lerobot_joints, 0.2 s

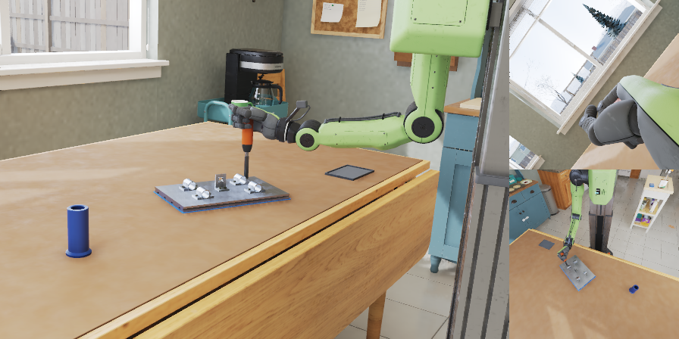R joints -7 11 89 14 97, 547 -194 202, 77 63 4, 63 -77 11, 0, tips 35 65 102, 21 40 65, 6 39 65, -9 37 58. Torso joints 788. Base. Camera 5 1269 466, 29 -92 -25, -95 -31 5
{"j1.pos": -7.3, "j2.pos": 10.6, "j3.pos": 89.1, "j4.pos": 14.2, "j5.pos": 97.0, "grip.pos": 0, "thumb_x.pos": 34.8, "thumb_y.pos": 65.0, "thumb_z.pos": 101.8, "index_x.pos": 20.8, "index_y.pos": 40.0, "index_z.pos": 64.8, "middle_x.pos": 5.8, "middle_y.pos": 38.5, "middle_z.pos": 64.8, "ring_x.pos": -9.4, "ring_y.pos": 37.0, "ring_z.pos": 58.0, "t1.pos": 788.0, "forward.pos": 0.0, "left.pos": 0.0, "turn_left.pos": 0.0}

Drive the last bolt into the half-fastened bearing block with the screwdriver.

{"j1.pos": -7.2, "j2.pos": 10.3, "j3.pos": 87.9, "j4.pos": 15.0, "j5.pos": 97.0, "grip.pos": 0, "thumb_x.pos": 34.0, "thumb_y.pos": 65.1, "thumb_z.pos": 102.1, "index_x.pos": 20.8, "index_y.pos": 47.0, "index_z.pos": 57.8, "middle_x.pos": 4.8, "middle_y.pos": 46.5, "middle_z.pos": 58.8, "ring_x.pos": -10.0, "ring_y.pos": 44.3, "ring_z.pos": 53.6, "t1.pos": 787.8, "forward.pos": 0.0, "left.pos": 0.0, "turn_left.pos": 0.0}
